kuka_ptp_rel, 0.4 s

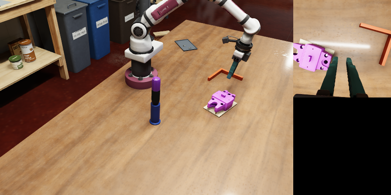R joints -15 43 82 -19 75 -5, 417 121 870, -16 -2 -99, 4 100 -2, 21. Camera 630 -968 1528, -42 68 -61, 85 53 0

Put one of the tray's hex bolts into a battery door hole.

PTP_REL {A1 -12.17, A2 -0.53, A3 0.08, A4 0.24, A5 -1.20, A6 0.35}
